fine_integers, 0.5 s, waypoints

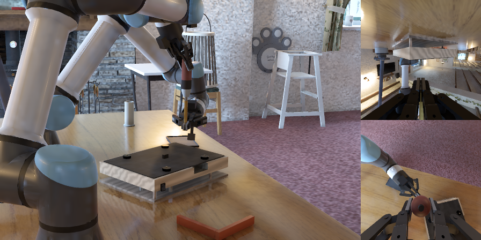R 516 197 321, 45 12 -88, 27 -96 1, 33. L 532 219 106, -49 -86 -13, 87 -50 0, 2. Camera -56 -1439 525, 32 92 -22, 95 -32 2
51588,19717,32135,-29601,-4172,-7420,3257,53226,21914,10636,16995,9845,-14942,163

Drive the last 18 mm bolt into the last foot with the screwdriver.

51208,19651,31997,-29599,-4174,-7418,2277,53224,21913,10732,16994,9841,-14950,0
